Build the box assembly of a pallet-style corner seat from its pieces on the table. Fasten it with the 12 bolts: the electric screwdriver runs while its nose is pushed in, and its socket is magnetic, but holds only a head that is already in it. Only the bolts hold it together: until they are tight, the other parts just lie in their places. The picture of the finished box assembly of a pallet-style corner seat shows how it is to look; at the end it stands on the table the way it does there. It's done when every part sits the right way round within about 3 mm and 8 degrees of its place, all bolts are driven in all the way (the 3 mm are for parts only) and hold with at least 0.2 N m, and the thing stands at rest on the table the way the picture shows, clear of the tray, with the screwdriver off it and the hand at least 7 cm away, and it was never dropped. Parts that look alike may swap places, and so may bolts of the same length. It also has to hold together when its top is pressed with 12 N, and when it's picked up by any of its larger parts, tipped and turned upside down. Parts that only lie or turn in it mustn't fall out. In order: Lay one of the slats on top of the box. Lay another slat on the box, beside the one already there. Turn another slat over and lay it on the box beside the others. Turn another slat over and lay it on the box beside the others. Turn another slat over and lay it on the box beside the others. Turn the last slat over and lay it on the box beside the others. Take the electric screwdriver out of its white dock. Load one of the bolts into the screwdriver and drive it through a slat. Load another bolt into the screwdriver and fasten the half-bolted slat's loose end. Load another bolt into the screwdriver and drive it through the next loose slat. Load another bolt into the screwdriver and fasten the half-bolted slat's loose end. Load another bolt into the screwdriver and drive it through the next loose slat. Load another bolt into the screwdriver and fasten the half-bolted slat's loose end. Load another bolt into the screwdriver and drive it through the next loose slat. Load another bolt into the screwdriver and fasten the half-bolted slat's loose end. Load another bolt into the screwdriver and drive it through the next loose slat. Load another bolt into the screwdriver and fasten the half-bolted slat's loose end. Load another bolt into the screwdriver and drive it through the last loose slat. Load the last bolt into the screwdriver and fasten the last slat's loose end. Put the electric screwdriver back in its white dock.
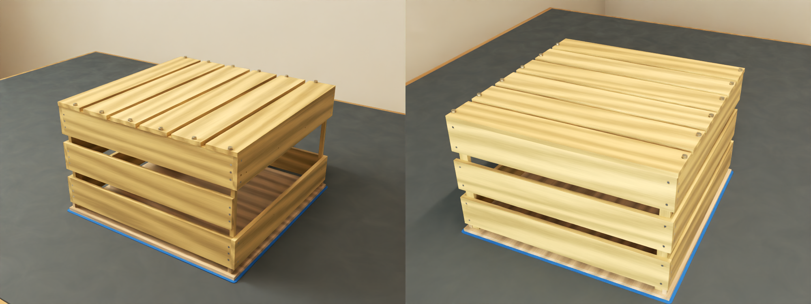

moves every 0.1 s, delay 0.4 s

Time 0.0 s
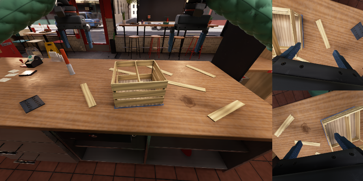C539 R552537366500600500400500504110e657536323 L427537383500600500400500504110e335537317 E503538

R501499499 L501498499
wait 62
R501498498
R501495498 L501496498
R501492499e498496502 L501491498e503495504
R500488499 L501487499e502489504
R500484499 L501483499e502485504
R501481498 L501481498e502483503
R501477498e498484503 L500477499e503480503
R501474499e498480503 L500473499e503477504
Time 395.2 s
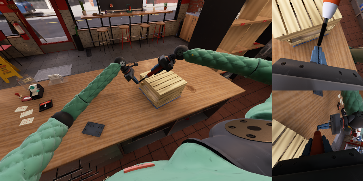C547 R530611400430571504429429504031e671568323 L503639402557582496494500400001e394632310 E479546

L501495500
L502496500
hold
L503497498
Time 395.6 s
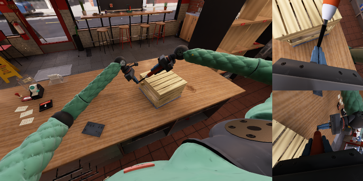C547 R530611400429571503429429504031e671568323 L503639402557582496494500400002e394632310 E479546

hold
L502497497
L499497498
L498498499
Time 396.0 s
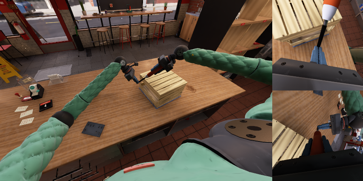C547 R530611400430571504429430504031e671568322 L503639402557582496494499400001e395631310 E479546

L498499499
L499499499
hold
hold
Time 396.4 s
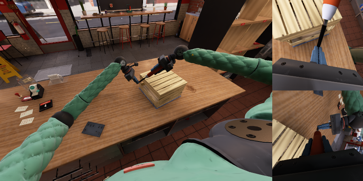C547 R530611400430571504429430504031e670568323 L503639402557582496494500400002e394632310 E479546

hold
hold
hold
hold
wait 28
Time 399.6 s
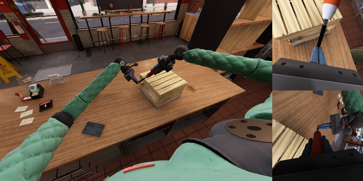C547 R529612400430571504429430504031e670568323 L503639402557582496494500400002e394632310 E479546

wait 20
L500499498500500500515
hold
hold
hold
hold
R501496498 L498499499
R502494499 L496501498
R502491501500500499500 L492503495
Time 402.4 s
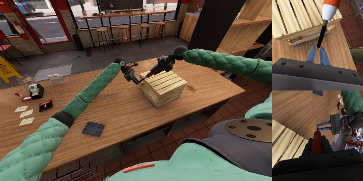C547 R529612400429571504429429504031e670568323 L503639402557582496494499400017e394632310 E479546

R501489504501499497500 L488506491501501500500
R498487509502498493500 L481510485503504501500
R495487515503496488500 L475514478505507503500
R490488519504492481500 L469516471507510505500e472503482
R487489523504490475500 L466517466509514506500
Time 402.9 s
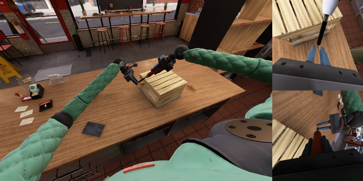C547 R530611401430571504429430504031e670568323 L501641401557582496494500400017e393633309 E479546

R485490524504489471500 L463517463510517507500
R485491523504488471500 L463517462510519508493
R485491522502488474500e442505552 L464518461510519509500
R487492521501490477500 L464518461510520509500
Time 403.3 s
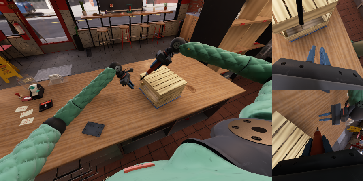C547 R528607407444583502417444496031e662574333 L491646393553584497484506401017e383635301 E479546

R489494518501493483500 L464518461509520508500
R490498513501495489500 L463518461508521508500
R493499508500497494500 L464518462507521509500e469489476
R496499504 L464517463506520509500
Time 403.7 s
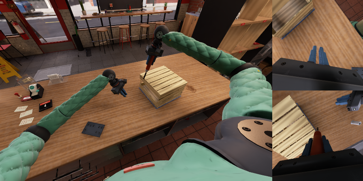C547 R523604417481598500404482479031e640580356 L477655377542591497458517411009e368635289 E479546

R499499501 L464518462506521509500
L463519461506521509500
L464519461504521509500
L464519462503521509500e475485474
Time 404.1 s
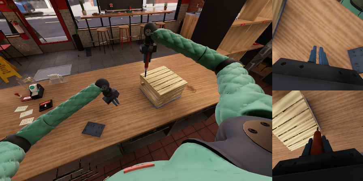C547 R520604424500600500404499471031e629580365 L462663361530595498431521431009e354631276 E479546

L464521463503521509500
L466521466503520508500
L469521467502518507500
L473518471501515506500
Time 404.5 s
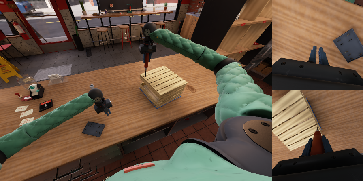C547 R520604424500600500404500471031e628580366 L447672345517599499411515457009e341626263 E479546

L478515477500510505500
L485512483500506503500
L491508490
L495505494
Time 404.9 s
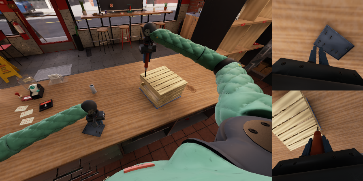C547 R520604425500600500404500471031e628580366 L433681330505600501401505486009e332620250 E479546

L498502498500500500500
L499500499
hold
hold
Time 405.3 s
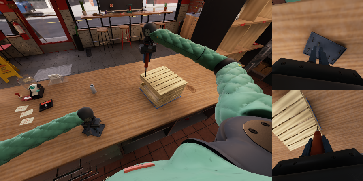C547 R520604425500600500404500471031e628580366 L426687323500600500400500497009e328619243 E479546

hold
hold
hold
hold
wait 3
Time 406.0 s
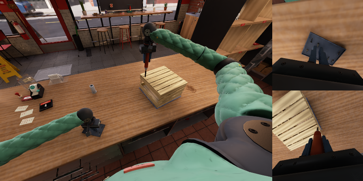C547 R520604425500600500404500471031e628580366 L425688323500600500400500497009e328619242 E479546

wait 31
R499498498
R499500497
R500501497
R500502497
R500502497
R499502497
R499501498
R499500498
